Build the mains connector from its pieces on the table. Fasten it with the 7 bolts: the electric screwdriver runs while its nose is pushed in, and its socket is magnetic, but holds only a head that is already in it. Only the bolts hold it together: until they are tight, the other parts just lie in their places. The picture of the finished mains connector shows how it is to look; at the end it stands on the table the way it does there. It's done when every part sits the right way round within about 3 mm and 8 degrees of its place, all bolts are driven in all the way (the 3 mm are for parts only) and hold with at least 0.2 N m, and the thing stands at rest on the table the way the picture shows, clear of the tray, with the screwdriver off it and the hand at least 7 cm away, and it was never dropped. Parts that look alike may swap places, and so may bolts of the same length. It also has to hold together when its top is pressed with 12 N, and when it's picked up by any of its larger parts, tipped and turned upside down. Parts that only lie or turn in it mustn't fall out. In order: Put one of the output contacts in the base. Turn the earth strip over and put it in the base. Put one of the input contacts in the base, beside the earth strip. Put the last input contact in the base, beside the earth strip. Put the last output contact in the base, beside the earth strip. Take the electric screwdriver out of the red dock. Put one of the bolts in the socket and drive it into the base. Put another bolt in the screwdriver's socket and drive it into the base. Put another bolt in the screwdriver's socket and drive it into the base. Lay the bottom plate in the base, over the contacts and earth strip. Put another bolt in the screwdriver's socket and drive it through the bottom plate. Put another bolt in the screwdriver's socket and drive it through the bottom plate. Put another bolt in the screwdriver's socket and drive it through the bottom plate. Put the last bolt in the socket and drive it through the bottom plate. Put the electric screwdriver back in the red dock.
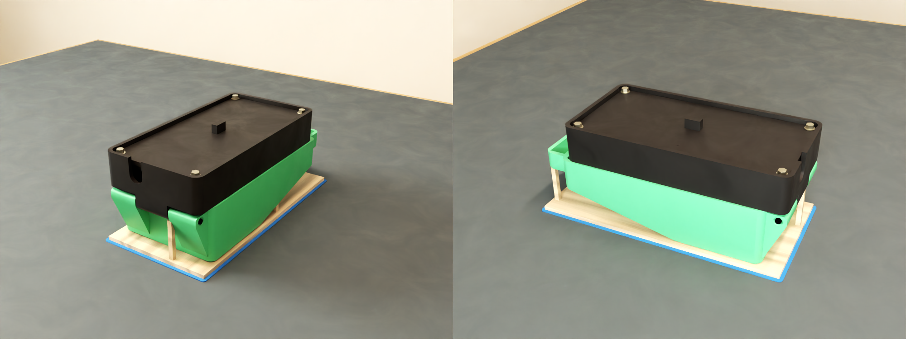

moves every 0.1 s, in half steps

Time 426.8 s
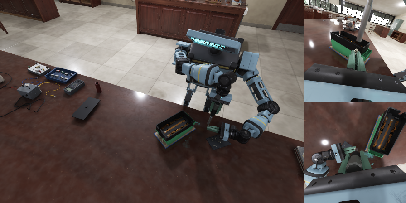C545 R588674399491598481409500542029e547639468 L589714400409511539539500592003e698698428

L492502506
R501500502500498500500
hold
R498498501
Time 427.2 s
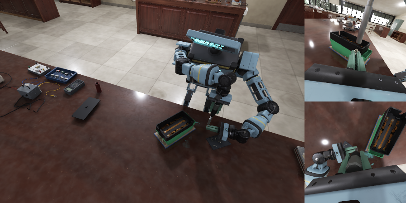C545 R589674399492598481409500541029e547640468 L589714401409512539539500592003e698698428

L500500500
hold
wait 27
R500500500
R502510499
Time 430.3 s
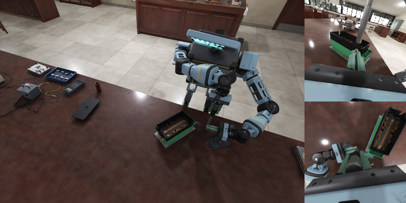C545 R588675399492598481409500541029e546640468 L589714401409512539539500592003e698698428

R502518499
R502520499
R502518499
R500514500
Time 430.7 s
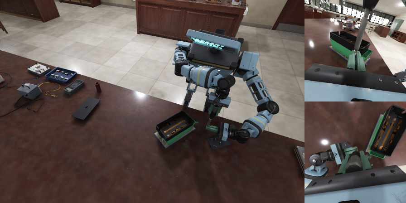C545 R589679399492598481409500541029e546642467 L589714401409512539539500592003e698698428

R500508500
R500506500 L500498500
R501508502
R501510502
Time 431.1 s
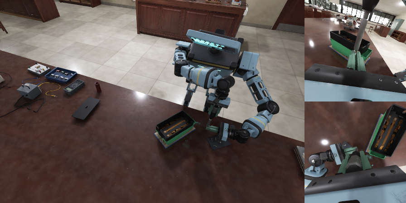C545 R589680399492598481409500541029e545643467 L589715401409513539539500592003e698698428

R500510500
R500512500
R503512501
hold
